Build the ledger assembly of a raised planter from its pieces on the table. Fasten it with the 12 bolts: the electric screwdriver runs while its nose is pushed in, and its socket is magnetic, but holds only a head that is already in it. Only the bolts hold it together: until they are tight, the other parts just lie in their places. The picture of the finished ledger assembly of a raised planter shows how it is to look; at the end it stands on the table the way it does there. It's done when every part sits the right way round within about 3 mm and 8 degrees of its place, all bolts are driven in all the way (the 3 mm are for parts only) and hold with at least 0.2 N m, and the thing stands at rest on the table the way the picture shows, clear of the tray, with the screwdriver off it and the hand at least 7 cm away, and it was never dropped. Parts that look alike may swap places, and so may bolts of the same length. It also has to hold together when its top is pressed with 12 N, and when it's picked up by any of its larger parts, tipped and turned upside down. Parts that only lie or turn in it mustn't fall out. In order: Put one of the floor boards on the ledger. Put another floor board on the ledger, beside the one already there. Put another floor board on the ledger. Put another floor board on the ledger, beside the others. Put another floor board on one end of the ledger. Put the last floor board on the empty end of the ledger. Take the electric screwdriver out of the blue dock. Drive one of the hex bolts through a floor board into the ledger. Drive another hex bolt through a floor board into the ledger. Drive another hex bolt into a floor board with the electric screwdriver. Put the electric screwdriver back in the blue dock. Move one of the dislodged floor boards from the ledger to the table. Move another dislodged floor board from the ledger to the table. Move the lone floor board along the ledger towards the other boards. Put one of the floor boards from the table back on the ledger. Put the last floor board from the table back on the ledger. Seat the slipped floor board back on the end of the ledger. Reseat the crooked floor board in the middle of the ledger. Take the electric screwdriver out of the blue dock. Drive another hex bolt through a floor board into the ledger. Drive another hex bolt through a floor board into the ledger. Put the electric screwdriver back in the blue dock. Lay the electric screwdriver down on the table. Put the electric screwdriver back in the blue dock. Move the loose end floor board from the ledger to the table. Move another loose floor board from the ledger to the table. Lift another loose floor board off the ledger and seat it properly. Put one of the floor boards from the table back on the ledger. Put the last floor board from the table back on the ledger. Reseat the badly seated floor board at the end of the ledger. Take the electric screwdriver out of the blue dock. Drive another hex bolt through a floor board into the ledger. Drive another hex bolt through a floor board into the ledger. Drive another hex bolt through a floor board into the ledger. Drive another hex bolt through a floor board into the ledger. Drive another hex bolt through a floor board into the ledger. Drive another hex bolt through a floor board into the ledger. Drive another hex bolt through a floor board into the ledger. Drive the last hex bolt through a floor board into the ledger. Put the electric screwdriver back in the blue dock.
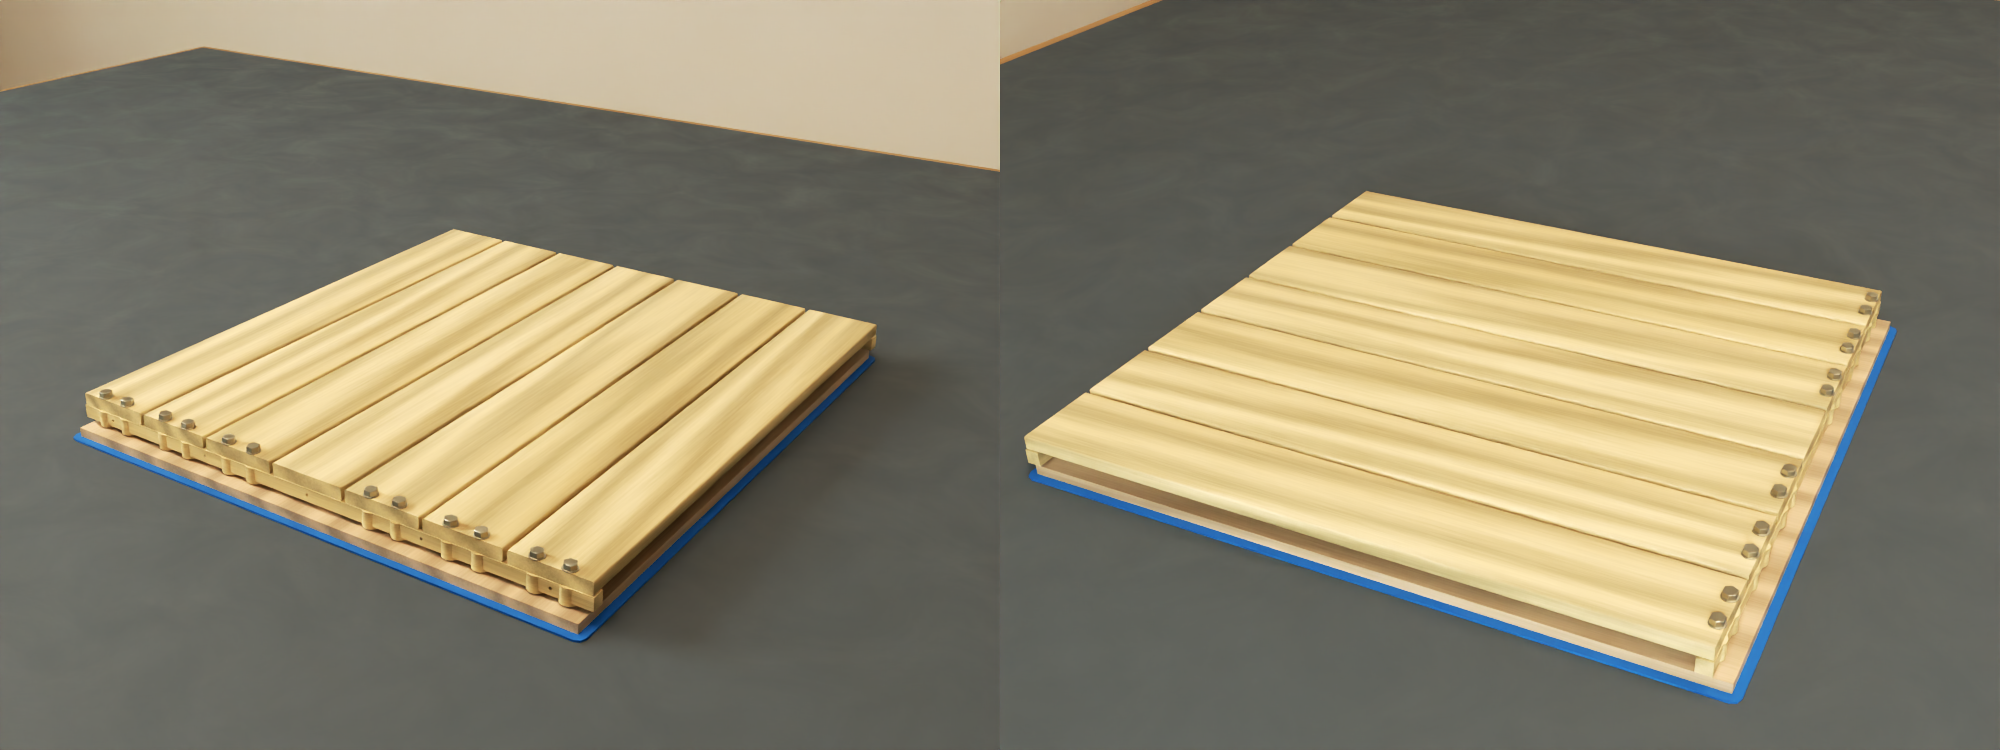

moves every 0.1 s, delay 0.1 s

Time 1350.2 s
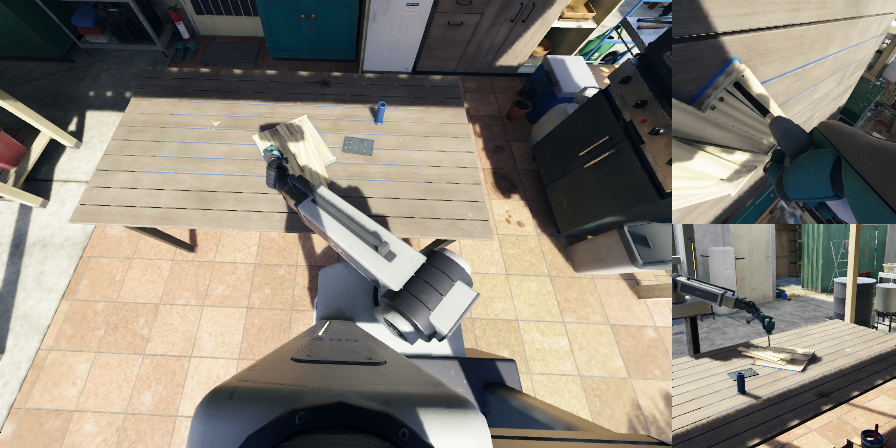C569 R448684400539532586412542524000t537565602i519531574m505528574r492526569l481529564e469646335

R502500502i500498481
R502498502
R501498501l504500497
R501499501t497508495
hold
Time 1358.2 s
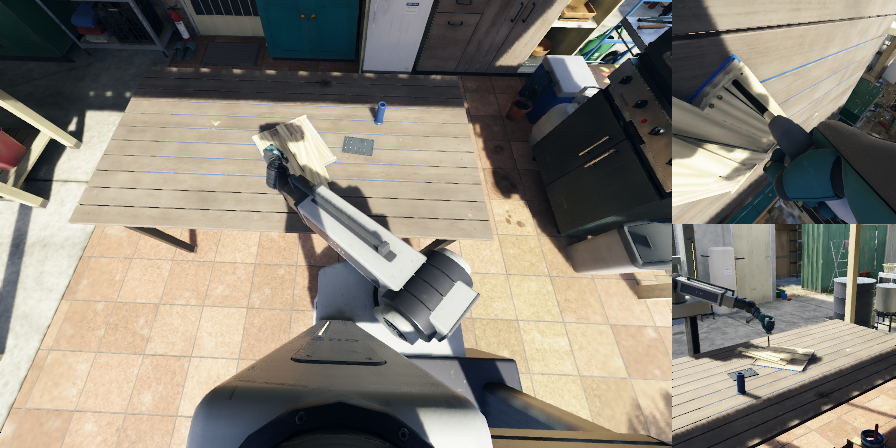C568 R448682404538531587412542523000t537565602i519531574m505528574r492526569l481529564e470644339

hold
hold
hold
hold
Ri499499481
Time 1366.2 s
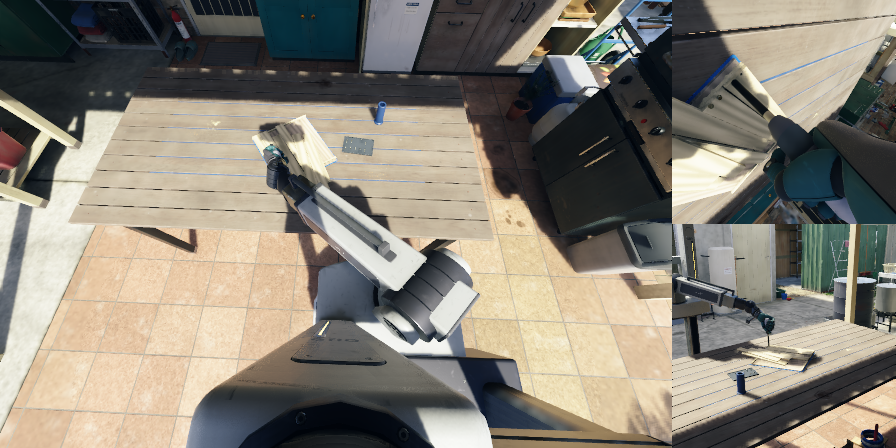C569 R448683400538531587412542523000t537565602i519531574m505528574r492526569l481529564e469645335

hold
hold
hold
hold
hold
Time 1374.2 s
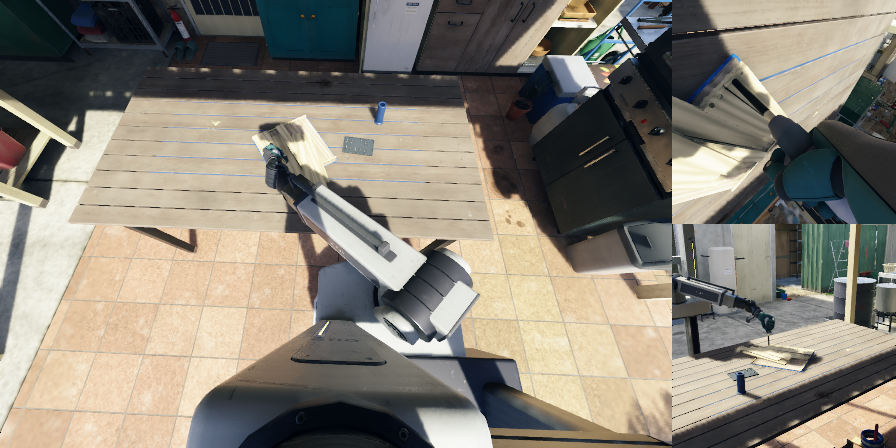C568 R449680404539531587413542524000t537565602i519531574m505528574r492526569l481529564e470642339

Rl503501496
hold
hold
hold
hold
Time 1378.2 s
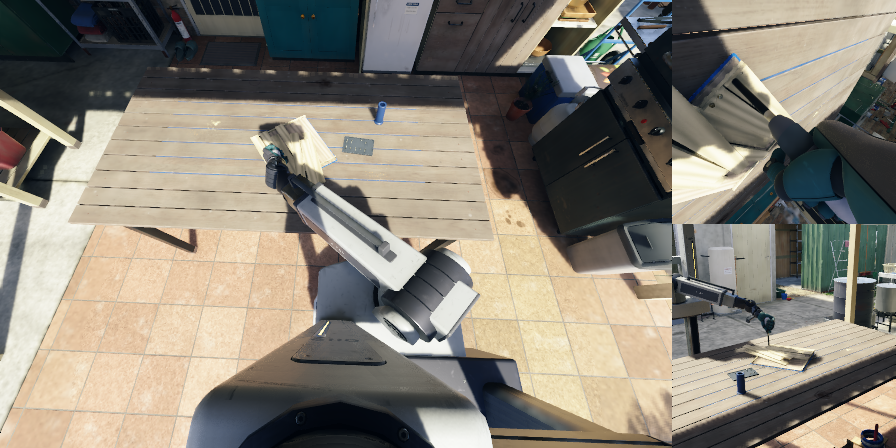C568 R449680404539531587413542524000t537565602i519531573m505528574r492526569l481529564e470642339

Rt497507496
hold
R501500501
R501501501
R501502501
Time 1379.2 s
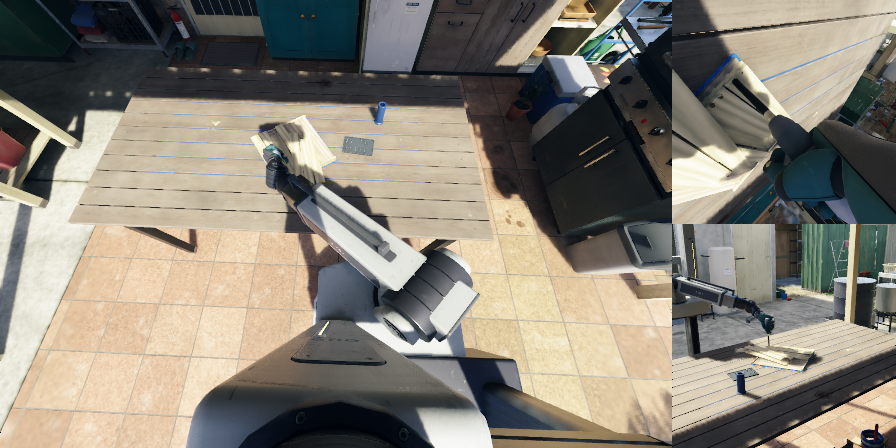C568 R448681404539531587412542524000t538565602i519531573m505528574r492526569l481529564e470643339

Rl503501496
Ri499498482
hold
hold
hold
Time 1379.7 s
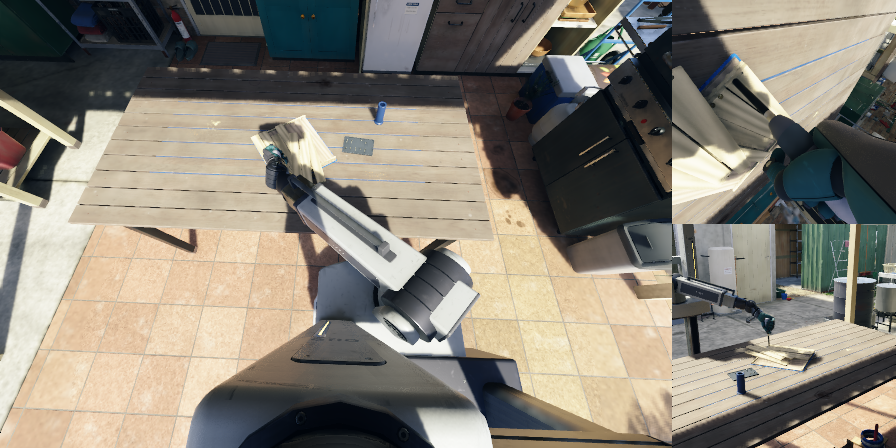C568 R448681404539531587412542524000t538565602i519531573m505528574r492526569l481529564e470643339

hold
hold
R502499500499500499500
R503499499499500500500
R503500498499501501500
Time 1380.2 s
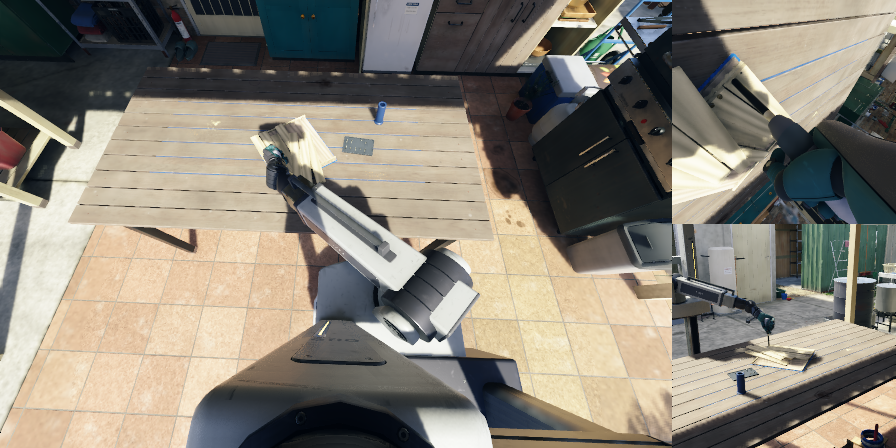C568 R449681403538531587412541524000t538565602i519531573m505528574r492526569l481529564e470643338

R503500498500501501500
hold
hold
hold
hold
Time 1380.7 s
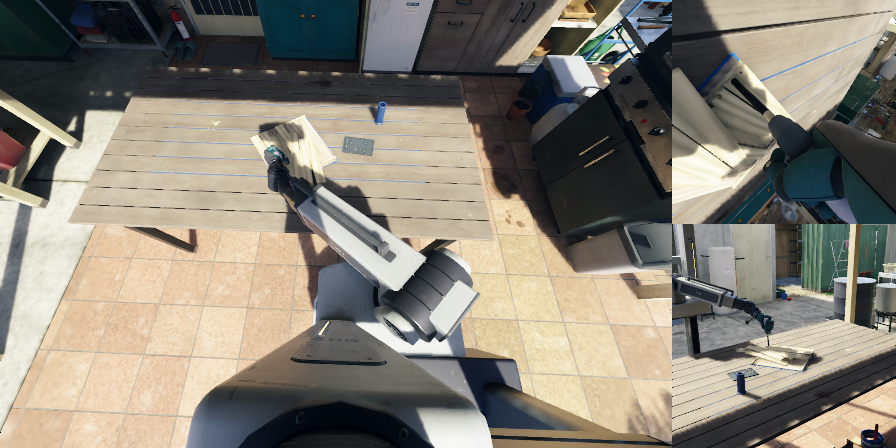C568 R449681403538530587412540525000t538565602i519531573m505528574r492526569l481529564e471644337

R501499500498500500500
hold
hold
hold
hold
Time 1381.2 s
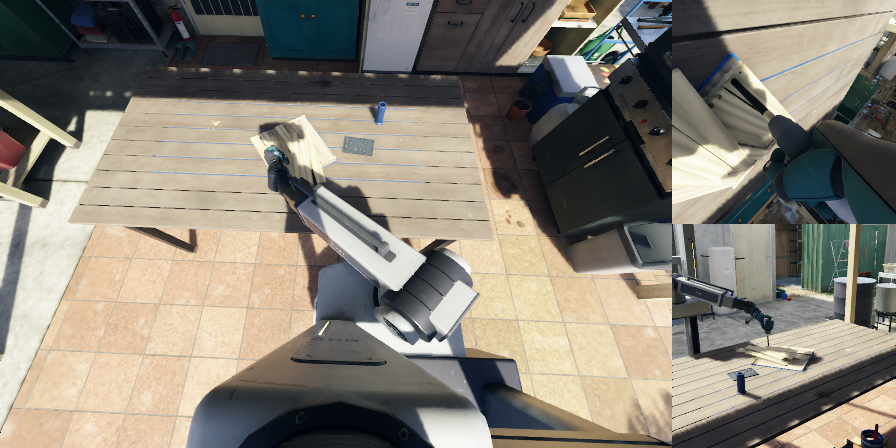C568 R449681403538530587412540525000t538565602i519531573m505528574r492526569l481529564e471644337

R502500501l503500496
R503500501499500501500
hold
R502500500
hold
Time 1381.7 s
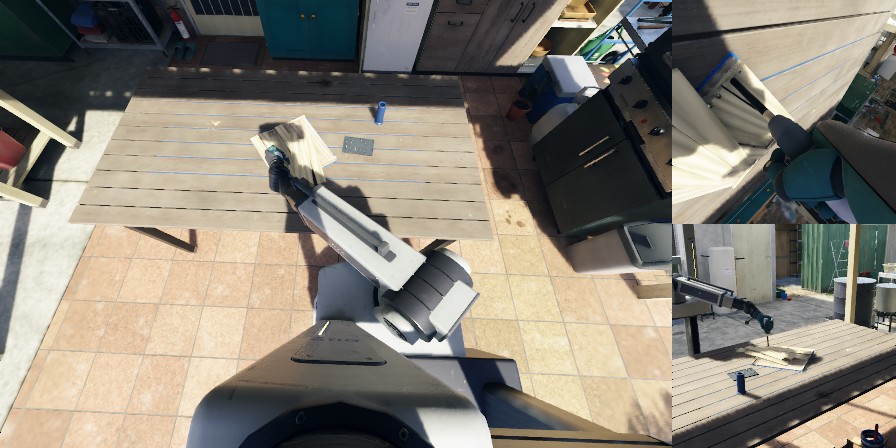C568 R450681403538530588411539525000t538565602i519531573m505528574r492526569l481529564e472644337

hold
hold
R501500501t496508496
hold
hold
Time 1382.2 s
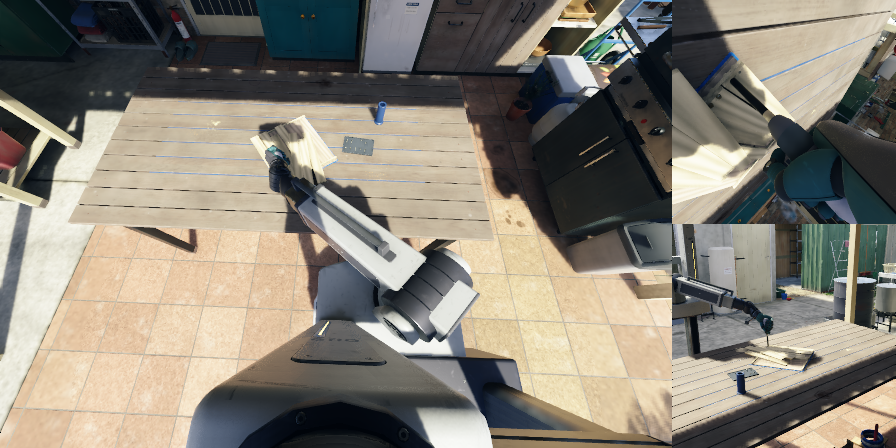C568 R450681403538530587411539525000t537565602i519531573m505528574r492526569l481529564e472644337

hold
hold
hold
hold
R501500500499500501500
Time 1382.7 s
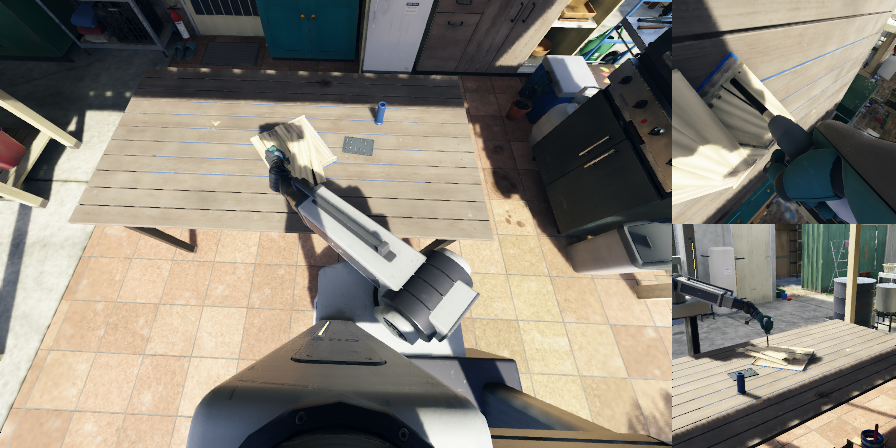C568 R450681403538530588411539525000t537565602i519531573m505528574r492526569l481529564e472644337

hold
R501499500
Rt497508495
hold
hold
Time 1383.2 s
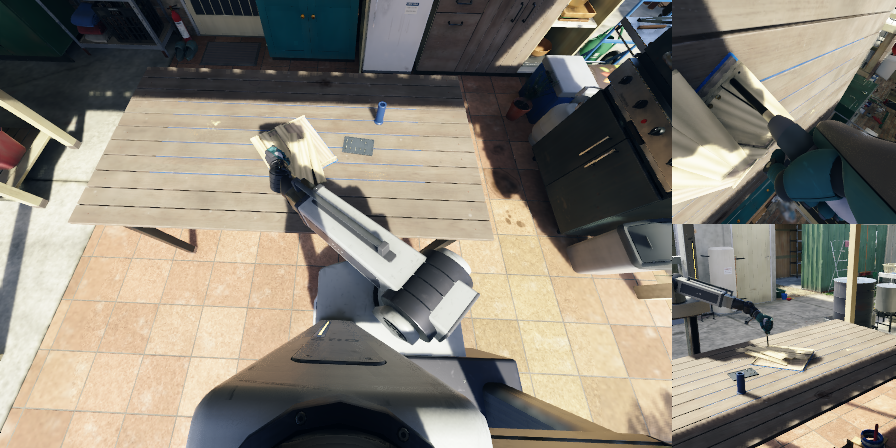C568 R450681402537530588411538525000t537565602i519531573m505528574r492526569l481529564e472644336

hold
Rt497508495i500498483
Rl503499496
R500500501499501501500
hold
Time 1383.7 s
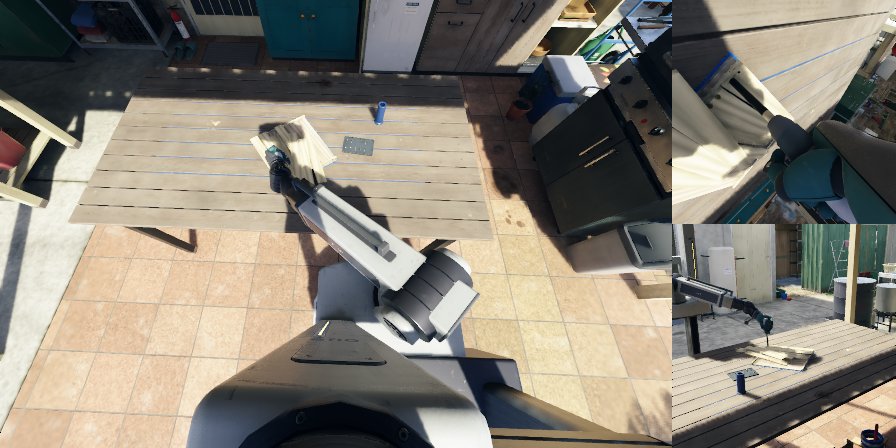C568 R450681402537530588411538525000t537565602i519531573m505528574r492526569l481528565e472645336

Rr500500498l503500496
Rt497508495
hold
R501499500r499500498
hold
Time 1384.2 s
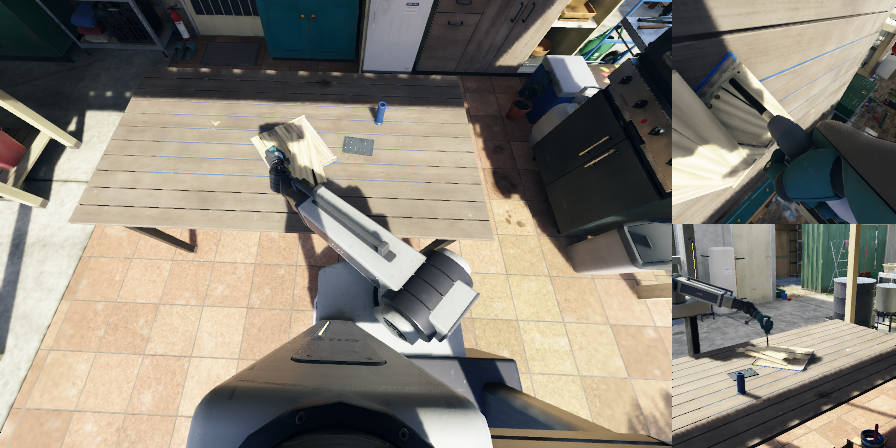C568 R450681402538530588411538525000t537565602i519531574m505528574r492526569l481528564e472644336

R502500499l503501496
R502500499499500501500i499499483r500500497
hold
Rr500500499
Ri500499483
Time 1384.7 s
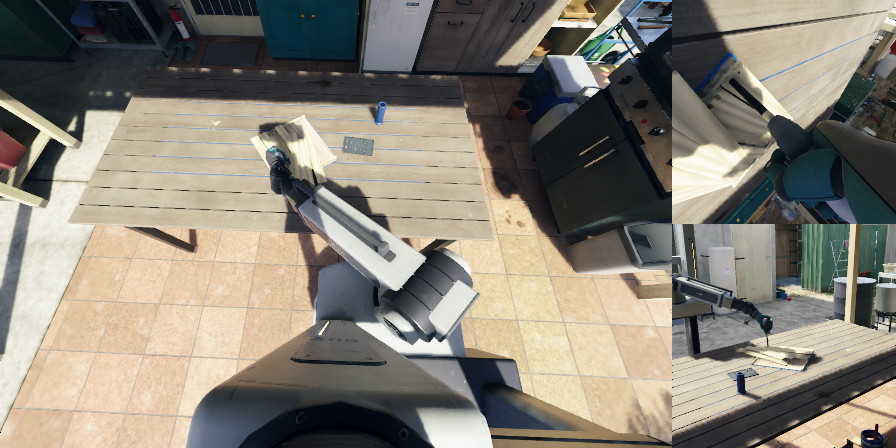C568 R451681402537530588411538525000t537565602i519531574m505528574r492526569l481529564e473645336

hold
Rr500500498
hold
hold
hold
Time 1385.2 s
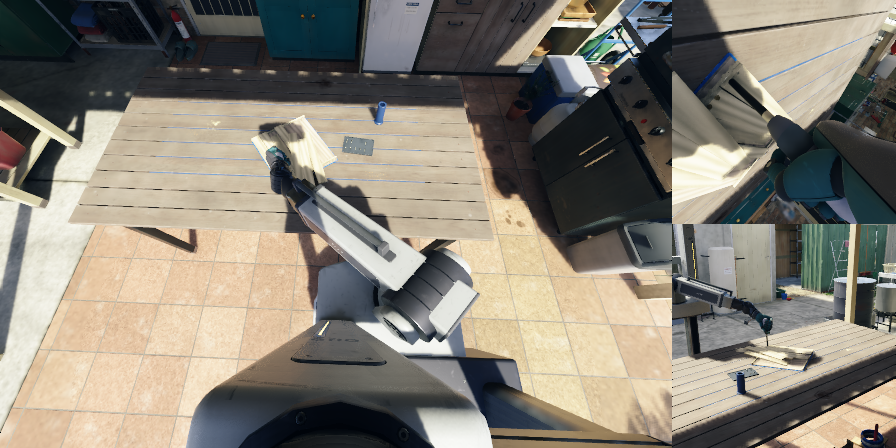C568 R451681402537530588411538525000t537565602i519531574m505528574r492526569l481529564e473645336

Rt498499501i500500503r500500499l501500500
Rt497488509i501504521m500503510r500500504l501500501
Rt495466519i503528543m499521536r499506525l500503513
Rt485443519i504554543m499547547r496538549l495519532
Rt481441512i504562526m498564537r496565546l491551537
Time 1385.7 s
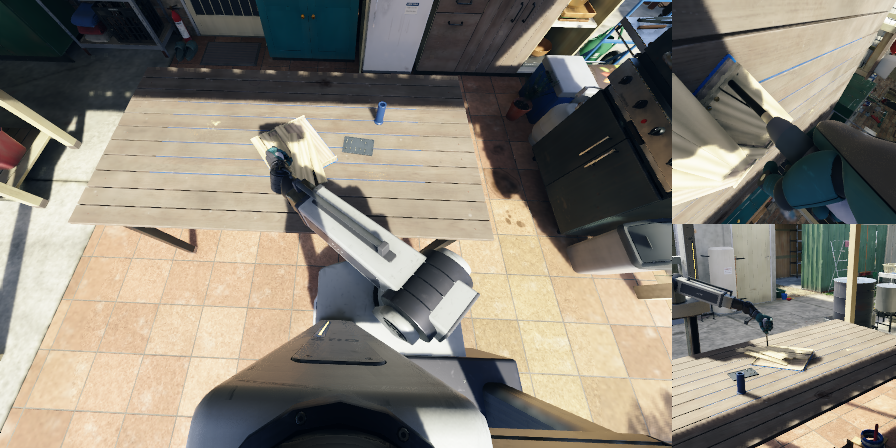C568 R450681402537531588411537525001t532534620i522555615m505546608r490533596l480532579e473644336

Rt484458502i499543505m499551516r497571524l492563522
Rt490477497i498522497r500542504l496550504
R501500501i498511497m500517499r500521497l500529494
Rt498495499m500510499r500508498l501512495
R500500500t499498500r500505499l500506497
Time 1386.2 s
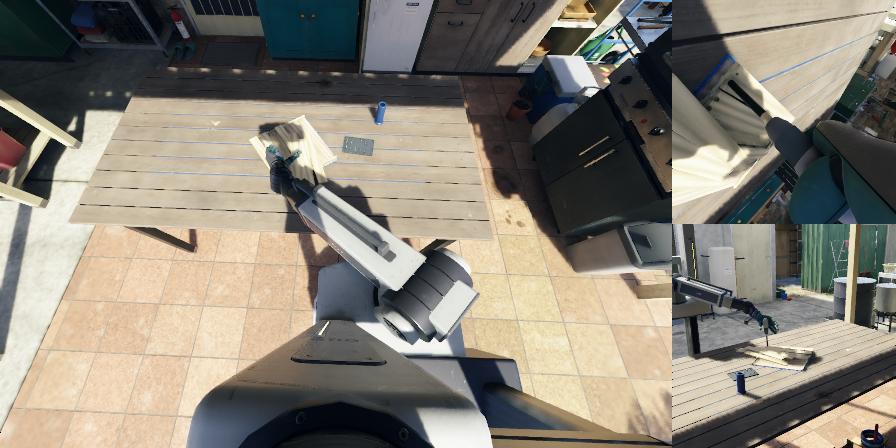C568 R451681402537531587411538525093t515490622i521603619m504604623r488604620l472600599e473644336

R499498495
R497496490t500501500l500501499
R496495489
R495494488
R492492483
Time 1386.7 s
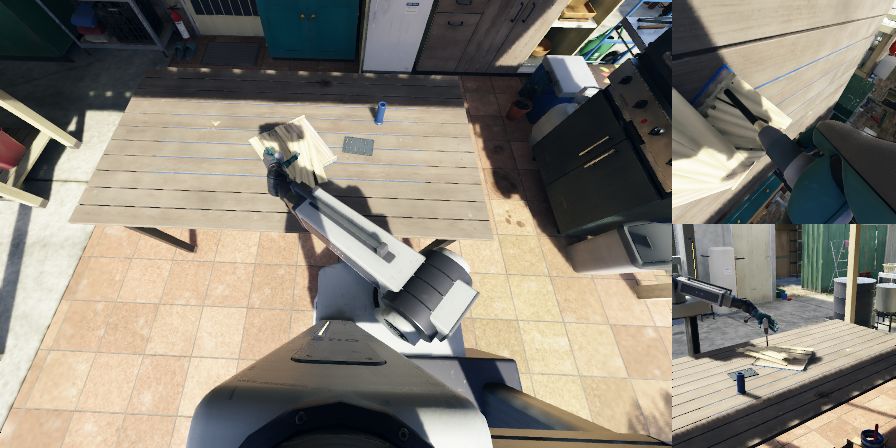C568 R448679397537531587411538525093t515490622i521604619m504605623r488605620l472601598e471643332

R490491479
R490490477
R489489476
R489488476
R491489479
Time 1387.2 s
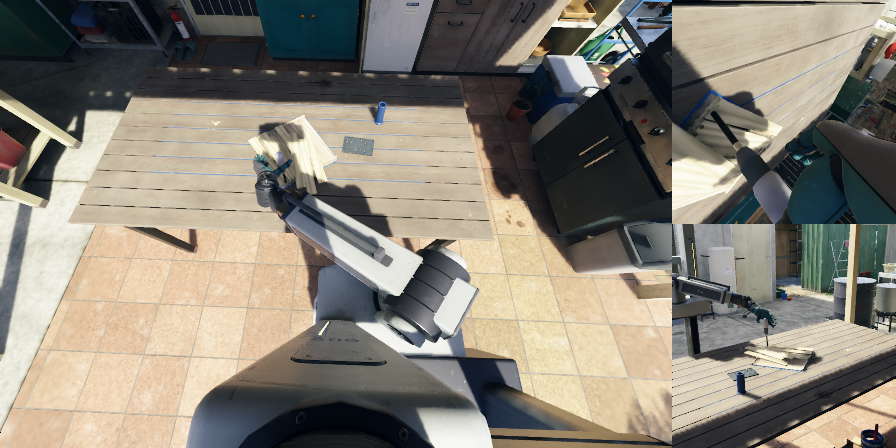C568 R442673382537531588411538525093t515490622i521604619m504605623r488605620l472601598e467638321

R495494489
R499498498
hold
hold
R501500501501501500500
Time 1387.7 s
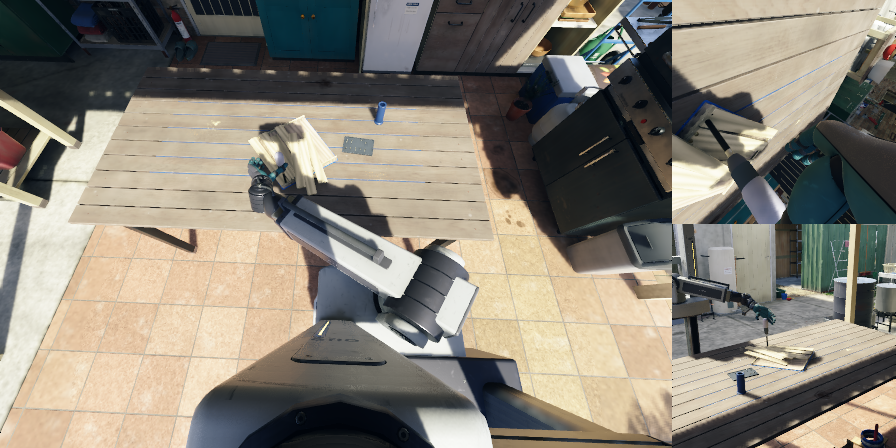C568 R441672381538531587411538525093t515490622i521604619m504605623r488605620l472601598e466636318

R500501500503503502500
R498502498506505504500
R498504496508507505500
R498506495509507505500
R497508495509506506500
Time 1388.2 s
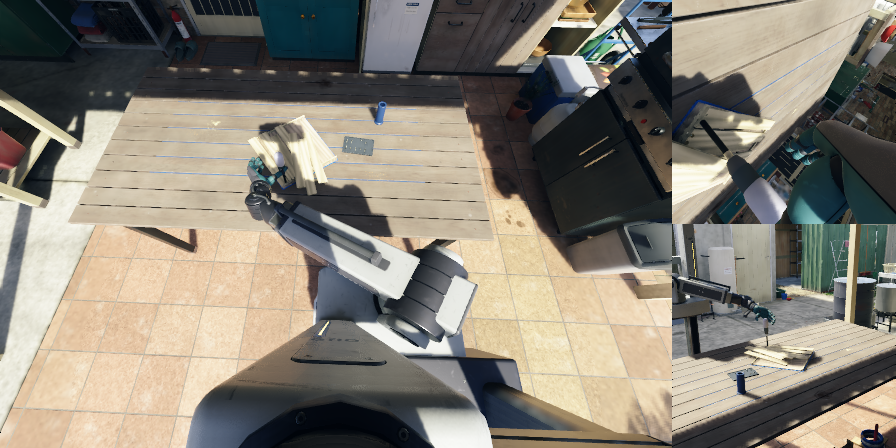C568 R440674379544524587412528537093t515490622i521604619m504605623r488605620l472601598e463642314

R496511495510506506500
R496512496510505506500
R496511496509503506500
R498508497505502504500
hold
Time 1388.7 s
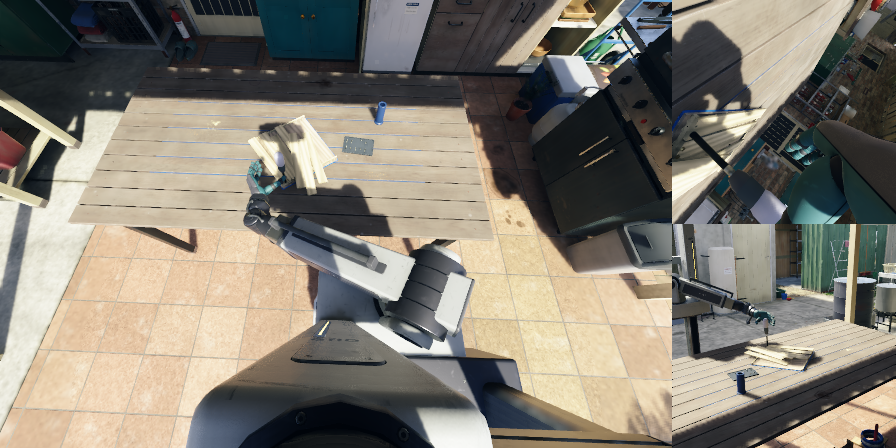C568 R438679376549515586413512547093t515490622i521604619m504605623r488605620l472601598e458654310

R501501501500500500500
hold
hold
R501499501
hold
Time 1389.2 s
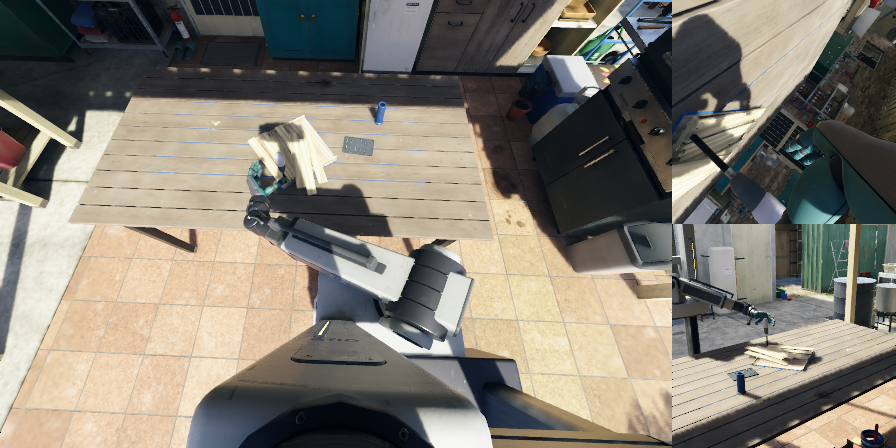C568 R438679376549515586413512547093t515490622i521604619m504605623r488605620l472601598e458654310

hold
hold
hold
hold
hold
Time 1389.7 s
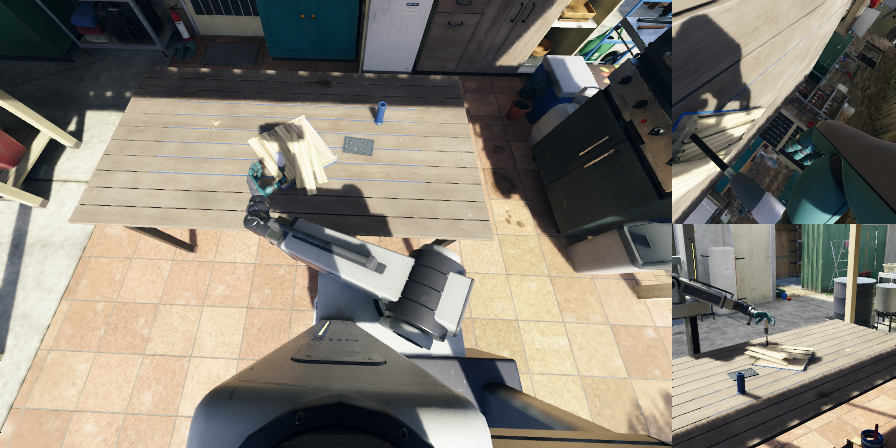C568 R438679376549515586413512547093t515490622i521604619m504605623r488605620l472601598e458654310

hold
hold
hold
hold
hold
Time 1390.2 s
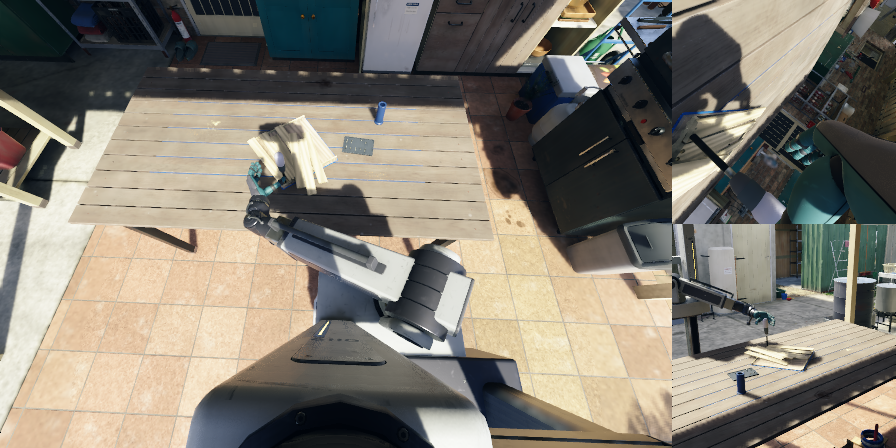C568 R438679376549515586413512547093t515490622i521604619m504605623r488605620l472601598e458654310

hold
hold
hold
hold
hold
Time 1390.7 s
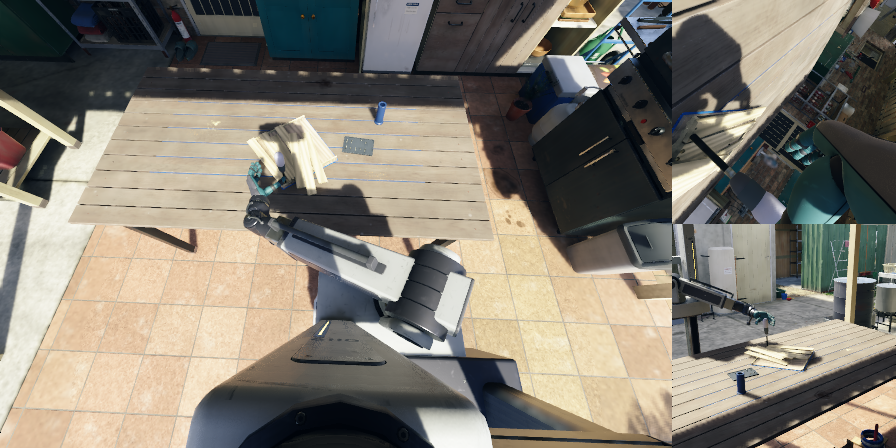C568 R438679376549515586413512547093t515490622i521604619m504605623r488605620l472601598e458654310

hold
hold
hold
hold
hold
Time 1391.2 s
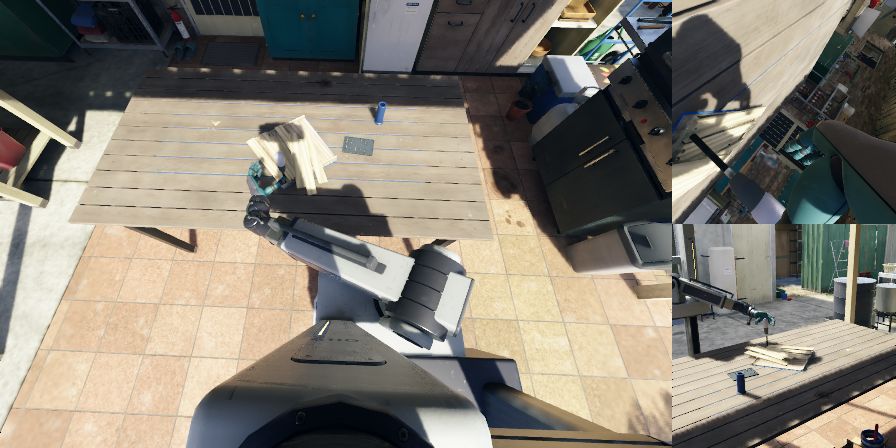C568 R438679376549515586413512547093t515490622i521604619m504605623r488605620l472601598e458654310

hold
hold
hold
hold
hold
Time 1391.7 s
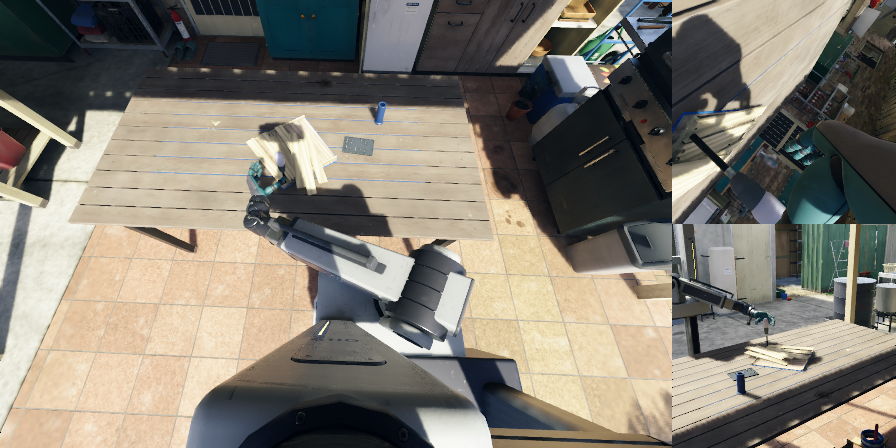C568 R438679376549515586413512547093t515490622i521604619m504605623r488605620l472601598e458654310

hold
hold
hold
hold
hold
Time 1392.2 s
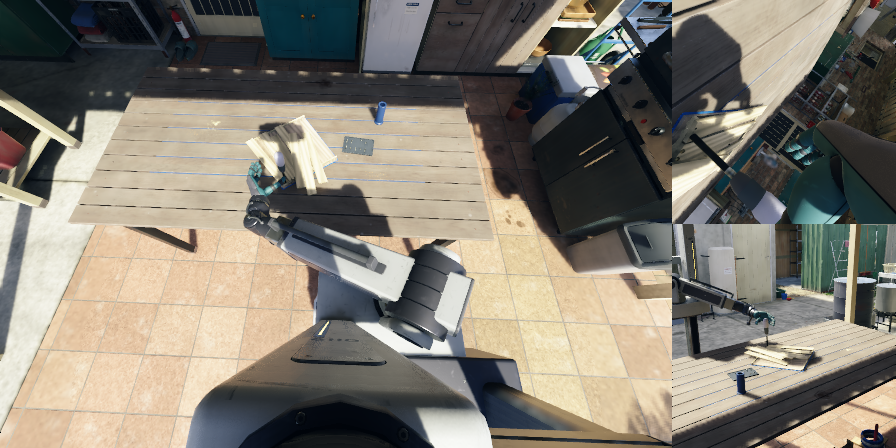C568 R438679376549515586413512547093t515490622i521604619m504605623r488605620l472601598e458654310

hold
hold
hold
hold
hold
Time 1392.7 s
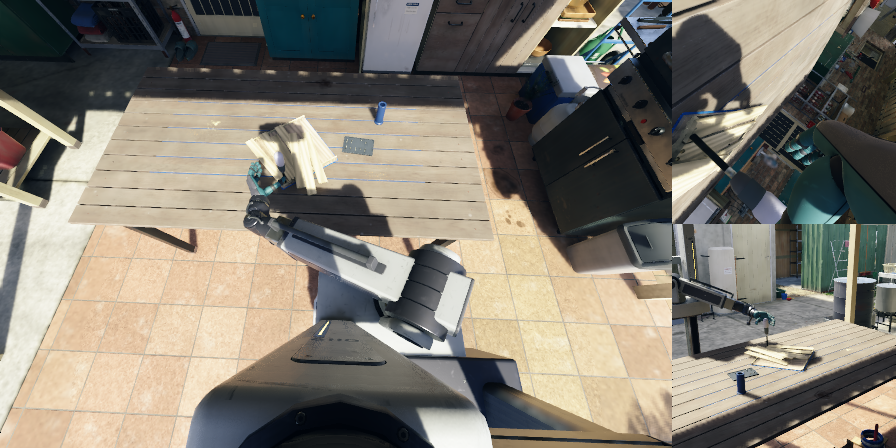C568 R438679376549515586413512547093t515490622i521604619m504605623r488605620l472601598e458654310

hold
hold
hold
hold
hold
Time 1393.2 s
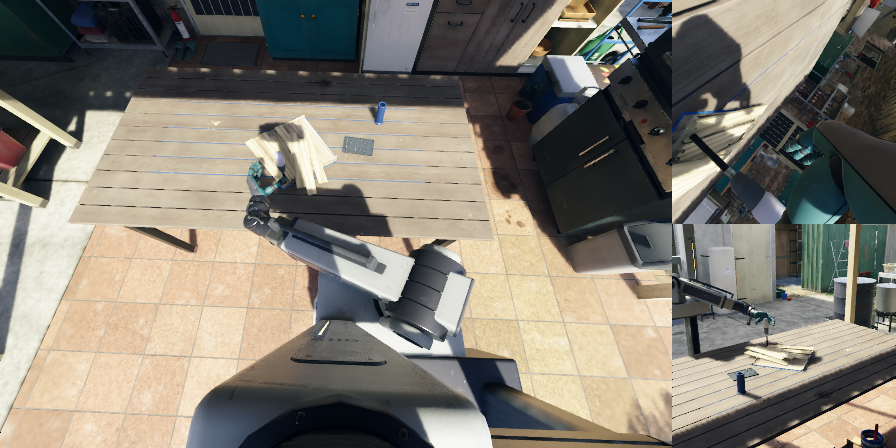C568 R438679376549515586413512547093t515490622i521604619m504605623r488605620l472601598e458654310

hold
hold
hold
hold
hold
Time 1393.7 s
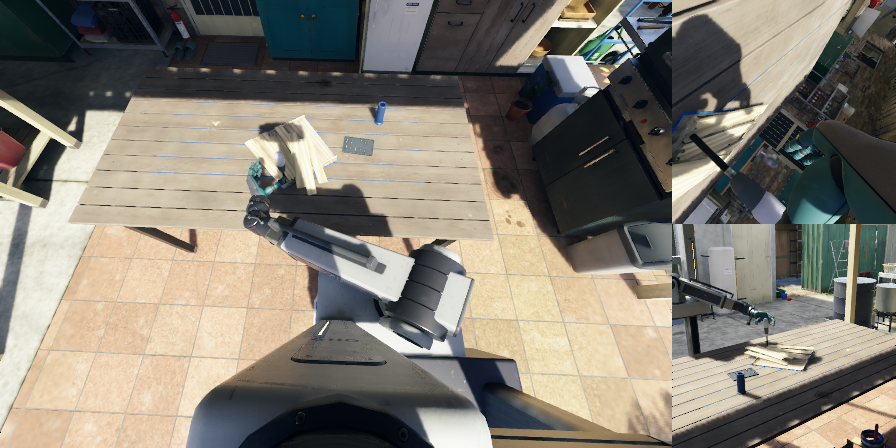C568 R438679376549515586413512547093t515490622i521604619m504605623r488605620l472601598e458654310

hold
hold
hold
hold
hold
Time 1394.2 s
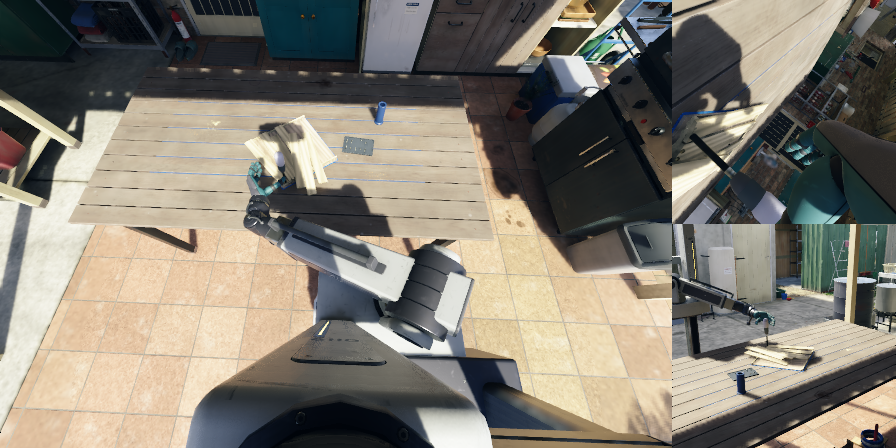C568 R438679376549515586413512547093t515490622i521604619m504605623r488605620l472601598e458654310

hold
hold
hold
hold
hold
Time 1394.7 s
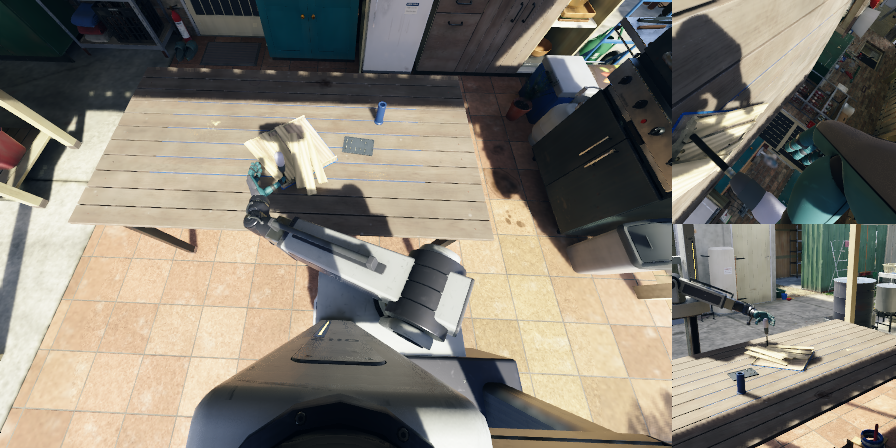C568 R438679376549515586413512547093t515490622i521604619m504605623r488605620l472601598e458654310

hold
hold
hold
hold
hold
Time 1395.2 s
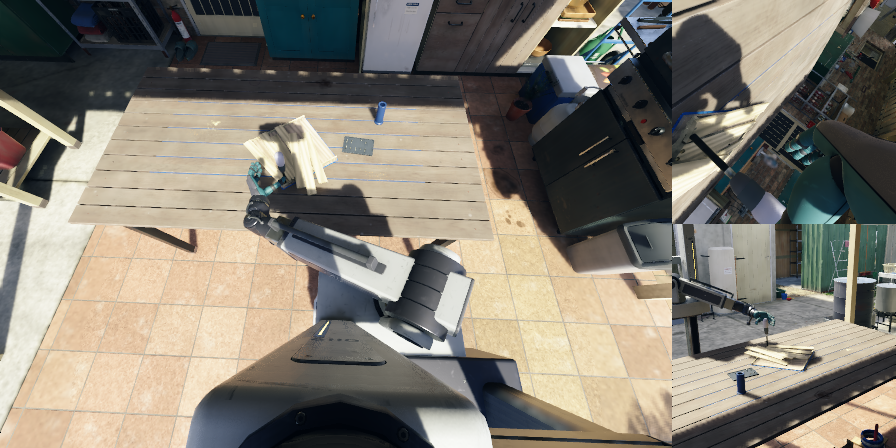C568 R438679376549515586413512547093t515490622i521604619m504605623r488605620l472601598e458654310

hold
hold
hold
hold
hold
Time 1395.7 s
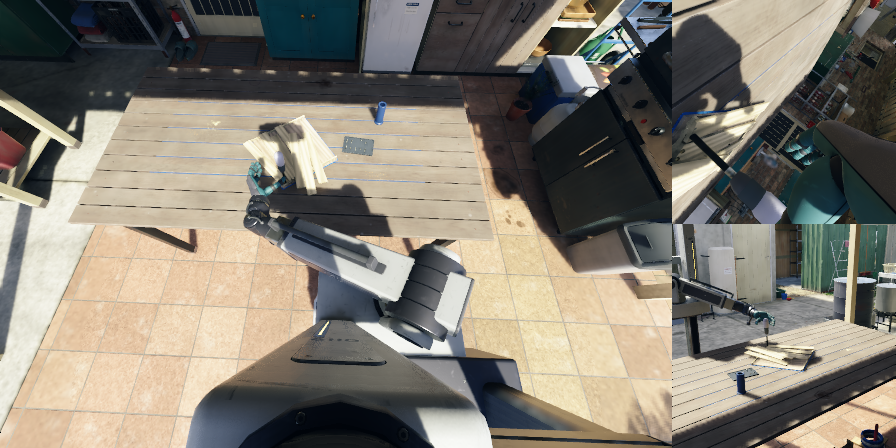C568 R438679376549515586413512547093t515490622i521604619m504605623r488605620l472601598e458654310

hold
hold
hold
hold
hold
